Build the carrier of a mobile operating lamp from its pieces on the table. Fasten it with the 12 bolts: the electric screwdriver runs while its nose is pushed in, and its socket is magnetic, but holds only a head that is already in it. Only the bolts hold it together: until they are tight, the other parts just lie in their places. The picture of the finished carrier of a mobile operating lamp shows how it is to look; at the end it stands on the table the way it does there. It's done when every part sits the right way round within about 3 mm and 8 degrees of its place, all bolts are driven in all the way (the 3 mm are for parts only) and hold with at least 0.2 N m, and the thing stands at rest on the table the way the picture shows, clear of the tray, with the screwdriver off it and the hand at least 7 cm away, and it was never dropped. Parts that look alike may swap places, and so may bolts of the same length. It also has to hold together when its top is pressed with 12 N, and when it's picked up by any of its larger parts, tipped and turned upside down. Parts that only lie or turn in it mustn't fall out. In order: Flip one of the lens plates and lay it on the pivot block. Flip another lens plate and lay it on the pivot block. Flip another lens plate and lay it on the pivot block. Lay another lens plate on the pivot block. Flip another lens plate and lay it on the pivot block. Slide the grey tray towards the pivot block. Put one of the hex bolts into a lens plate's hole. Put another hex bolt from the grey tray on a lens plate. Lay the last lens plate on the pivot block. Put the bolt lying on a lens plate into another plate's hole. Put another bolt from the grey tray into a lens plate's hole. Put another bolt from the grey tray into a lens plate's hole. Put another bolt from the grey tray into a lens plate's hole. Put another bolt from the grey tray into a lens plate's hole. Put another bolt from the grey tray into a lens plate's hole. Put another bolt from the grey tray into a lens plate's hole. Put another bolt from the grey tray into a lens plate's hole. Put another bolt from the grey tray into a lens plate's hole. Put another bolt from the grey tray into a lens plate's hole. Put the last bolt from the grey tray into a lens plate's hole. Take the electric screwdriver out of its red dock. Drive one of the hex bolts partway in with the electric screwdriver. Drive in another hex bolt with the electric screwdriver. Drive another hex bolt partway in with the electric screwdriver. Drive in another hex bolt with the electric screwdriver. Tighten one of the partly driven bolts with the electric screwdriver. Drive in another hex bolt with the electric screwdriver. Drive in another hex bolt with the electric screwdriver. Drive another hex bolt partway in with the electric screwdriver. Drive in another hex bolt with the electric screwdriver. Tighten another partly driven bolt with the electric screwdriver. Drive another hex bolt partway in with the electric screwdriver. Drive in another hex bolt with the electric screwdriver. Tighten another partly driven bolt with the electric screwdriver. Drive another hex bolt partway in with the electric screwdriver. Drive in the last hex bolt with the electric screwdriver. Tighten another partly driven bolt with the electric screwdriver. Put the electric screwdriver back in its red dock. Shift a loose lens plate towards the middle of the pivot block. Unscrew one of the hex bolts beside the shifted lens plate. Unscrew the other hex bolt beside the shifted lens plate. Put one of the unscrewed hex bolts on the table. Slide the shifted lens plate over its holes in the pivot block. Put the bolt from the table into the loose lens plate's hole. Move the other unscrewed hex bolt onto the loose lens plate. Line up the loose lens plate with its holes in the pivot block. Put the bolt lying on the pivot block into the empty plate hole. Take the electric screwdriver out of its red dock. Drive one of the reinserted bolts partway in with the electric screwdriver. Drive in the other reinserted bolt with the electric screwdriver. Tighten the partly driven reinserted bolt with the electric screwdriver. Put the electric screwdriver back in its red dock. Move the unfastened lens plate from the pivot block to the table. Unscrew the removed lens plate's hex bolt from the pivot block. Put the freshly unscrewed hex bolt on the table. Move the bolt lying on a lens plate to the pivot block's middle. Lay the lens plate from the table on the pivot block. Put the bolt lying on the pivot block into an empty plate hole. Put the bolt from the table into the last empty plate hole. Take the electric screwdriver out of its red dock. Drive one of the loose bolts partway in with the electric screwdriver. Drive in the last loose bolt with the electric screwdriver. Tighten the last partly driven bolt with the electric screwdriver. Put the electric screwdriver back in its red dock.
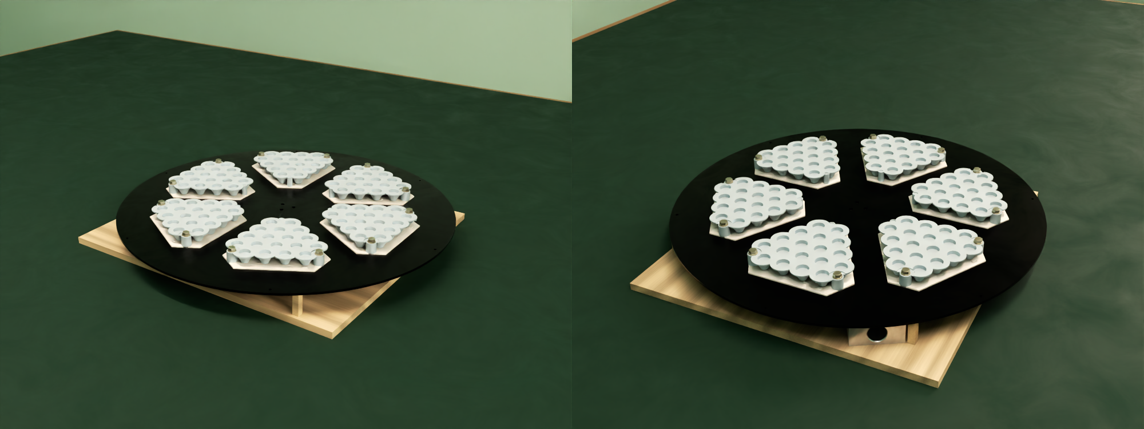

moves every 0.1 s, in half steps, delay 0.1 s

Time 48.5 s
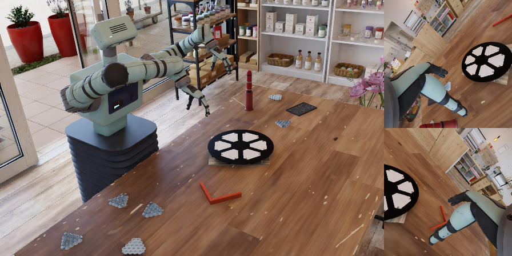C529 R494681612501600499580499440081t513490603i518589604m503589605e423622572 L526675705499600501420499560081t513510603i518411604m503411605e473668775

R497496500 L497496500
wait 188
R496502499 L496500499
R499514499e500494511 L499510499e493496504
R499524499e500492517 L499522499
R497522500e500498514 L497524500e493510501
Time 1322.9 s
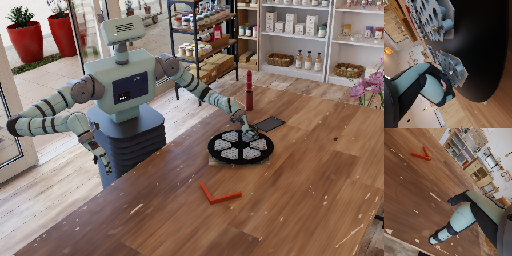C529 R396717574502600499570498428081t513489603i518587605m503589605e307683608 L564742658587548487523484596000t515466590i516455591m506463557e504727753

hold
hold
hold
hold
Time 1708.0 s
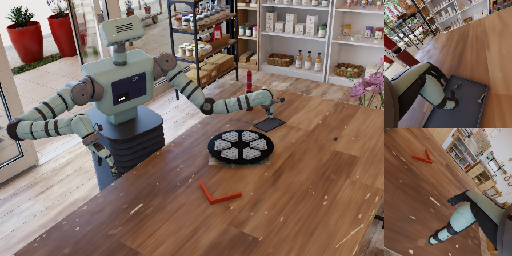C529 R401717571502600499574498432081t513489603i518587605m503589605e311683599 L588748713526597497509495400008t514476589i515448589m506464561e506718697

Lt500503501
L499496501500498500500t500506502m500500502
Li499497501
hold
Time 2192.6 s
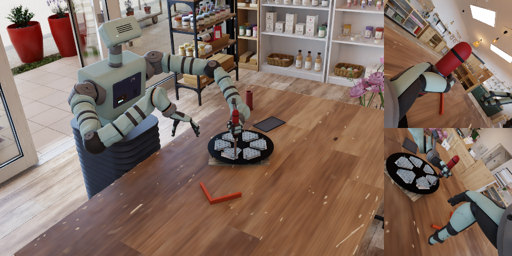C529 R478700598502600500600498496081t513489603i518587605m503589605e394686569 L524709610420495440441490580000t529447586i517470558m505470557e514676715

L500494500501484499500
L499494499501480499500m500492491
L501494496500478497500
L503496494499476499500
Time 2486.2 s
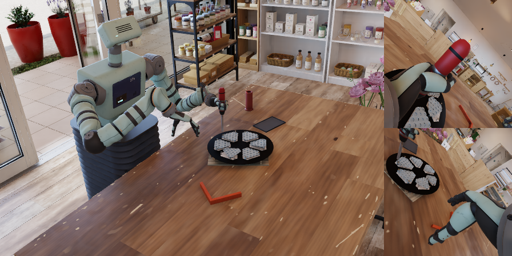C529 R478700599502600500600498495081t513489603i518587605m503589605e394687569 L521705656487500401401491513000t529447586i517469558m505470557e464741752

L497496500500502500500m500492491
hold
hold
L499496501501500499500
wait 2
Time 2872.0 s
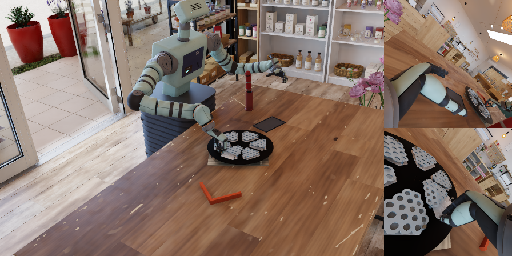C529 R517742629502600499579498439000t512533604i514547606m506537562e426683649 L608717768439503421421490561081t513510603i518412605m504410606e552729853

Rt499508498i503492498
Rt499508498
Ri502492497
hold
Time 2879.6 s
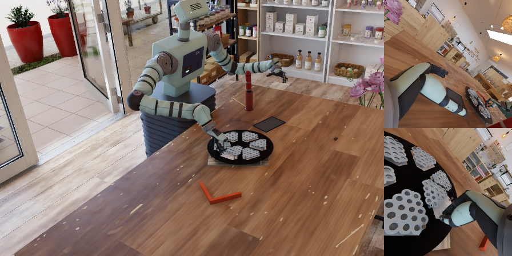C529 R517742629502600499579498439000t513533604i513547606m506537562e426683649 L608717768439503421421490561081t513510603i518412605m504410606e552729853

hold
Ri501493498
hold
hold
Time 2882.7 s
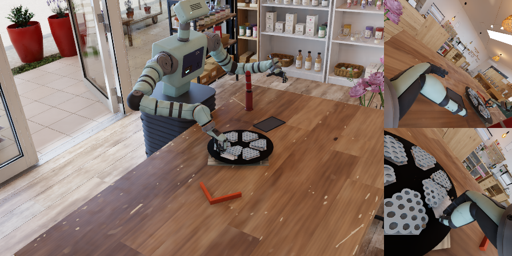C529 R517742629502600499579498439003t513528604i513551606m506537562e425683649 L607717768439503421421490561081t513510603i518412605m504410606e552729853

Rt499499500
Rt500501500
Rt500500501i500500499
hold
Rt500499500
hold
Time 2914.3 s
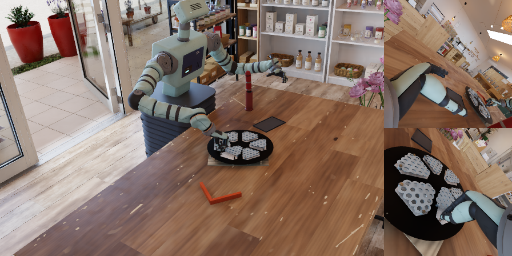C529 R517741629501600500600499509000t515536605i515541605m506537556e428683649 L607717768439503421421490561081t513510603i518412605m504410606e552729853

R499498501500506500500
Rt499506498
hold
hold
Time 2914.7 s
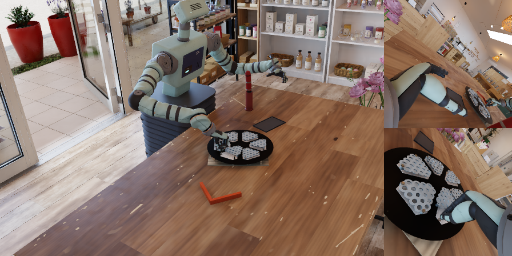C529 R517741630502600500600499506000t514536605i514541605m506537556e427683649 L607717768439503421421490561081t513510603i518412605m504410606e552729853

hold
Ri501495498
hold
hold
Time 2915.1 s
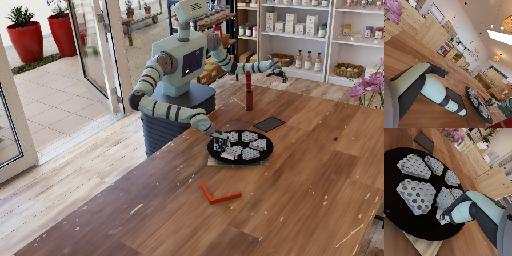C529 R517741630501600500600499506000t514536605i514541605m506537556e427683649 L607717768439503421421490561081t513510603i518412605m504410606e552729853

Rt499501500i500501501m500500502
Rm500500503
Rm500500504
Rm500500504
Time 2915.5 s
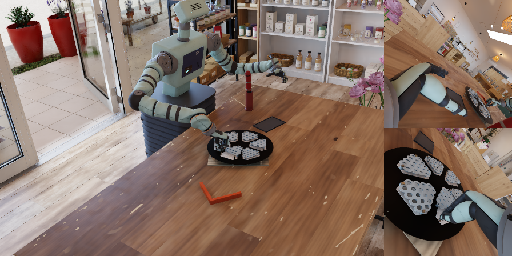C529 R517741630501600500600499506000t514536605i514542605m506537559e427683649 L608717768439503421421490561081t513510603i518412605m504410606e552729853

Rt499503499i500499500
Ri500498499
Rt499504499i500497499
Rt499508498i501491497m500500499
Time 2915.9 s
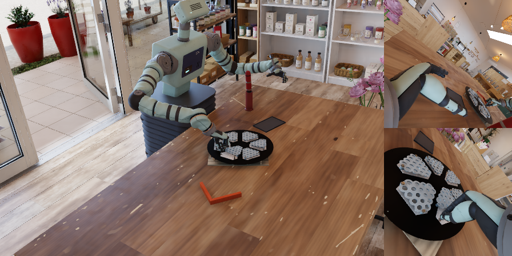C529 R517741630501600500600499506000t514536605i514543605m506537562e427683649 L607717768439503421421490561081t513510603i518412605m504410606e552729853

Rm500500497
hold
Rt499502499i500499500m500500497
Rt499501499m499500500
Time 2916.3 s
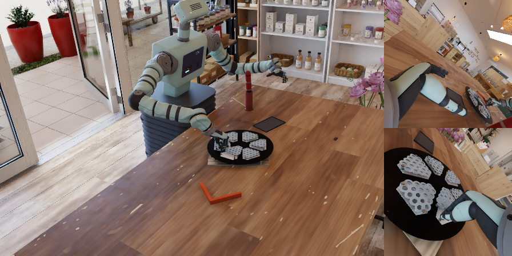C529 R517741630501600500600499506000t514537605i514542605m506537559e427683649 L607717768439503421421490561081t513510603i518412605m504410606e552729853

Rm500500502
Rt499503499i501497499
hold
hold
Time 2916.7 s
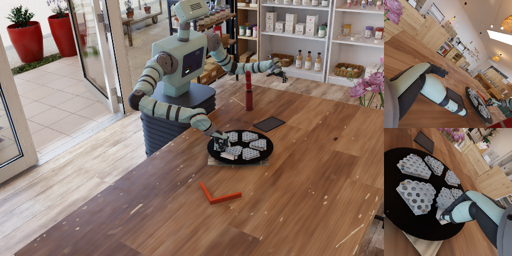C529 R517741630501600500600499506000t514536605i515542605m505537560e427683649 L607717768439503421421490561081t513510603i518412605m504410606e552729853

Rt499502499i500499500m500500501
Rt499501499i499500500
Rt499502499i500499500m500500501
Rt499505499i501496499
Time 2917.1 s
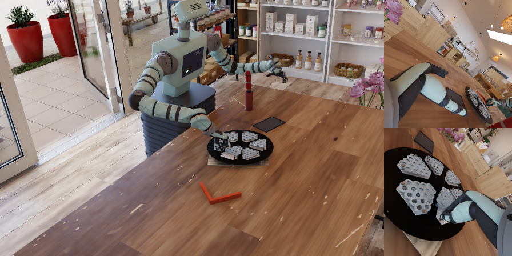C529 R517741630501600500600499506000t514536605i514543605m505536561e427683649 L608717768439503421421490561081t513510603i518412605m504410606e552729853

Rt499506498i501494498m500500499
Rt499505498i501495498m500500498
Rt499507498i501492497
Rm500500497
hold
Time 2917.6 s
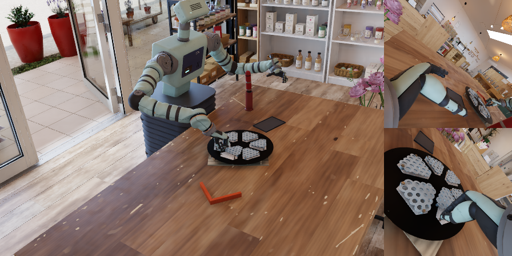C529 R517741630501600500600499506000t514537605i515542605m506537559e427683649 L607717768439503421421490561081t513510603i518412605m504410606e552729853

Rm500500497
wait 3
Rt499507498
hold
hold
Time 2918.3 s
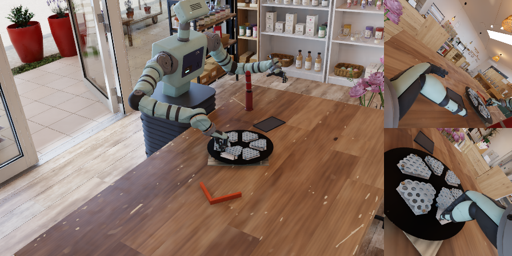C529 R517741630501600500600499506000t514537605i514542605m506537556e427683649 L607717768439503421421490561081t513510603i518412605m504410606e552729853

hold
hold
hold
hold
hold
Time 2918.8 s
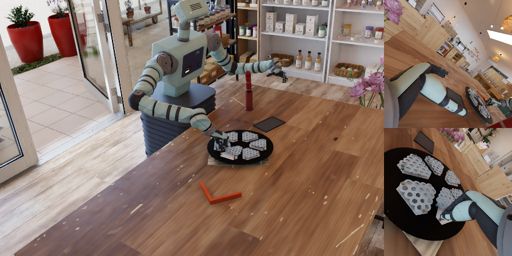C529 R517741630501600500600499506000t514537605i514542605m506537556e427683649 L607717768439503421421490561081t513510603i518412605m504410606e552729853

hold
hold
hold
hold
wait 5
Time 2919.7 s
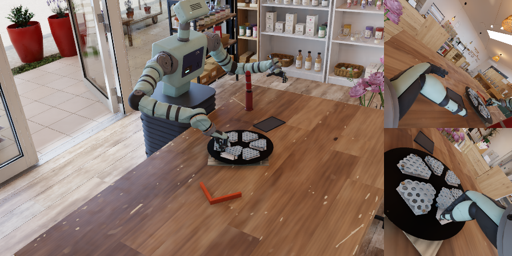C529 R517741630501600500600499506000t514537605i514542605m506537556e427683649 L607717768439503421421490561081t513510603i518412605m504410606e552729853

hold
hold
hold
hold
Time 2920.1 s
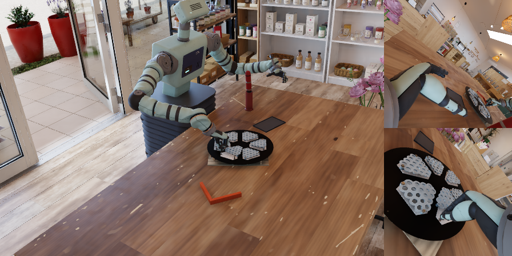C529 R517741630501600500600499506000t514537605i514542605m506537556e427683649 L607717768439503421421490561081t513510603i518412605m504410606e552729853

hold
hold
hold
hold
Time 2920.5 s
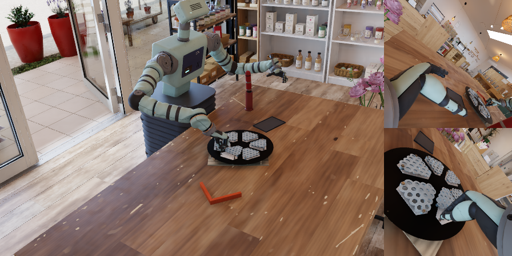C529 R517741630501600500600499506000t514537605i514542605m506537556e427683649 L607717768439503421421490561081t513510603i518412605m504410606e552729853

hold
hold
hold
hold
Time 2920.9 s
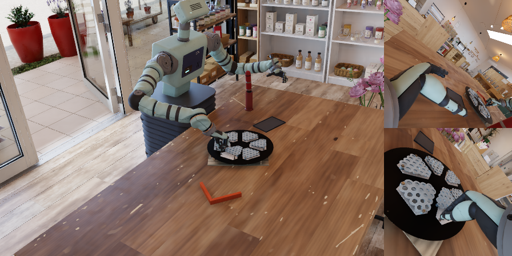C529 R517741630501600500600499506000t514537605i514542605m506537556e427683649 L607717768439503421421490561081t513510603i518412605m504410606e552729853

hold
hold
hold
hold
hold
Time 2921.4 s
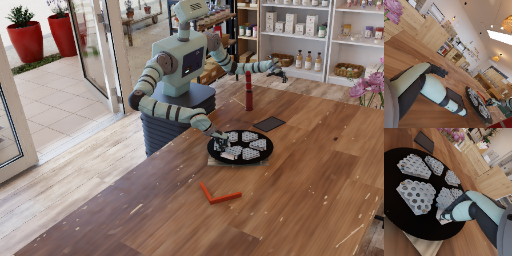C529 R517741630501600500600499506000t514537605i514542605m506537556e427683649 L607717768439503421421490561081t513510603i518412605m504410606e552729853

hold
hold
hold
hold
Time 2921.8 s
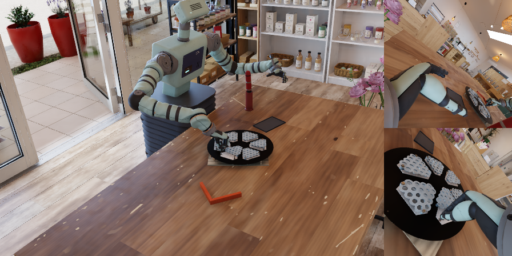C529 R517741630501600500600499506000t514537605i514542605m506537556e427683649 L607717768439503421421490561081t513510603i518412605m504410606e552729853

hold
hold
hold
hold
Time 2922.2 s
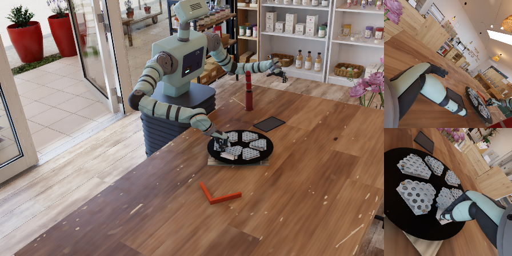C529 R517741630501600500600499506000t514537605i514542605m506537556e427683649 L607717768439503421421490561081t513510603i518412605m504410606e552729853

hold
hold
hold
hold
hold
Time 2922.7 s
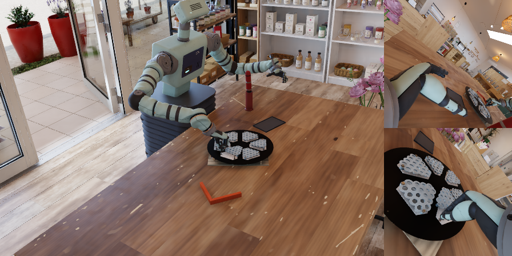C529 R517741630501600500600499506000t514537605i514542605m506537556e427683649 L607717768439503421421490561081t513510603i518412605m504410606e552729853

hold
hold
hold
hold
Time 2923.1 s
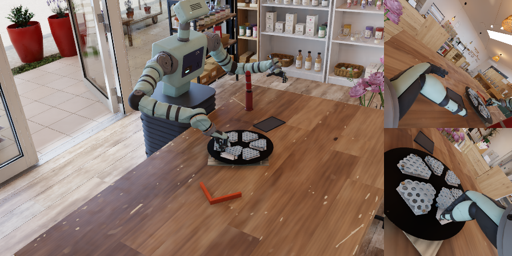C529 R517741630501600500600499506000t514537605i514542605m506537556e427683649 L607717768439503421421490561081t513510603i518412605m504410606e552729853

hold
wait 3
R499496501
hold
R500496500t499503498i500497499m500500501
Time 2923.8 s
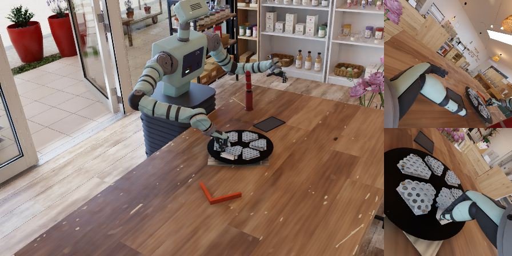C529 R517741630501600500600499506000t514537605i514542605m506537556e427682649 L608717768439503421421490561081t513510603i518412605m504410606e552729853

Rt500507497i501492497
Rm500501500
hold
Rm500500499
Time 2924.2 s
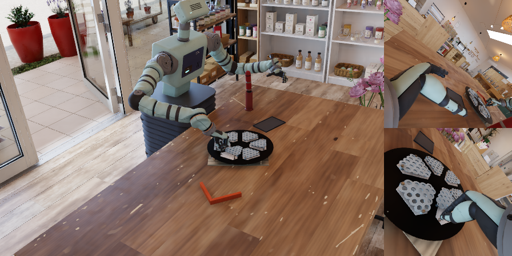C529 R517741630501600500600499506000t514536605i514541605m506537557e427682649 L607717768439503421421490561081t513510603i518412605m504410606e552729853

R499498501500504500500m500500499
R499498501500522500500
R499498501500540500500
R499496501500548500500t500504499i501497499m500500501
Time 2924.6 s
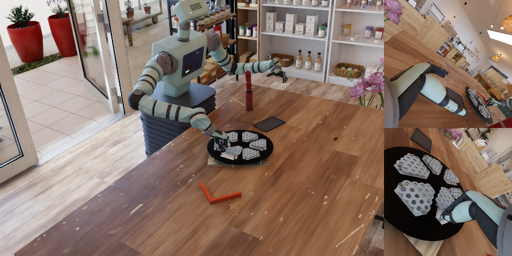C529 R517741630501600500600499495000t513536605i514541605m506537556e426680649 L607717768439503421421490561081t513510603i518412605m504410606e552729853

R499496501500548500500m500500502
R499496501499548499500m500499503
R500496500499544499500i500496499
R500496500500526500500
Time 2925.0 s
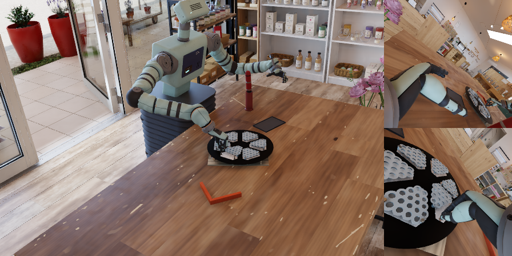C529 R517741630501600499591498459000t513536605i515542605m506537558e425679649 L607717768439503421421490561081t513510603i518412605m504410606e552729853

Ri500496499m500500501
Rt499503499i500498499m500500501
Rm500500502
Rt500504499i501496499
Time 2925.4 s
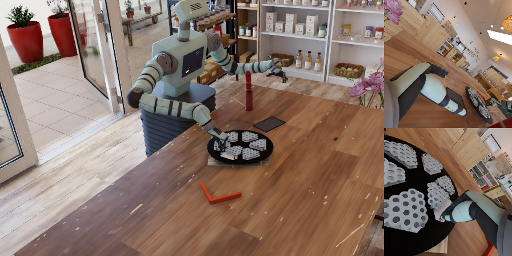C529 R518741630501600499588499453000t513536605i514542605m506536559e426679649 L608717768439503421421490561081t513510603i518412605m504410606e552729853

Rt501506498i501494498m500501500
Ri501494498m500500498
Rt500504499i500496499m500500498
Rm500500499
Ri501496499
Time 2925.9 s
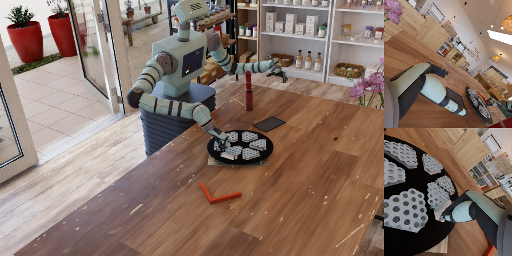C529 R518741630501600499588499453000t512536605i514542605m506537559e426679649 L607717768439503421421490561081t513510603i518412605m504410606e552729853

Rt501503499m500500501
Rm500500502
Rt501504498i500497499
hold
Rt500505498i500496499
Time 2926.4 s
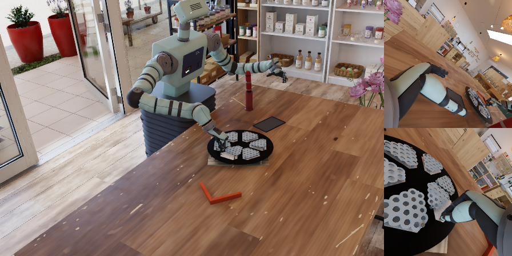C529 R518741630501600499588499453000t513536605i514542605m506537560e426679649 L607717768439503421421490561081t513510603i518412605m504410606e552729853

Rt501507498i501494498
Rt501509497i501492497m500500498
Rt501509497m500500497
Rt501506498i501495498
Rm500500499
Rt501509497i501492497
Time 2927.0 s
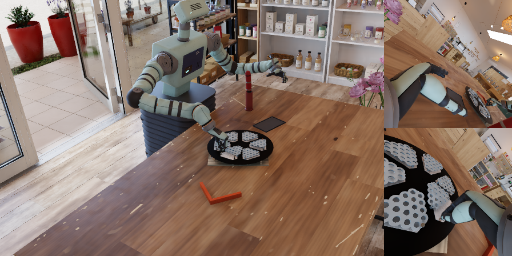C529 R518741630501600499588499453000t512537605i514542605m506537558e426679649 L607717768439503421421490561081t513510603i518412605m504410606e552729853

Rt502511496i502489496m500500499
Rm500500498
Rt502505498i501495498
Rt502500500i499502500m500500501
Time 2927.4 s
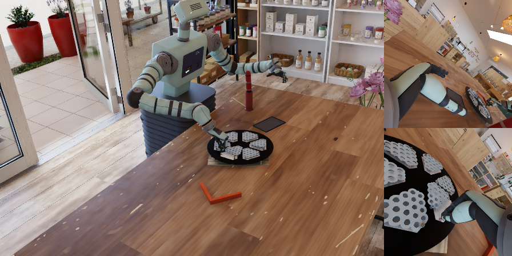C529 R518741630501600499588499453000t511537604i515540605m506537557e426679649 L607717768439503421421490561081t513510603i518412605m504410606e552729853

Rm500500503
Rm500500504
Rm500500504
hold
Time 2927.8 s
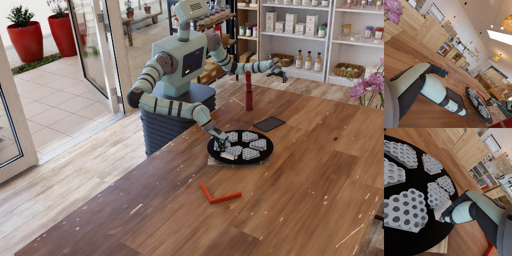C529 R518741630501600499588499453000t512535605i514541605m506537559e426679649 L607717768439503421421490561081t513510603i518412605m504410606e552729853

Rm500500502
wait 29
Ri500499500
Rt501503499
Rt502507498i501496499
Rt502511497i502492497m500500498
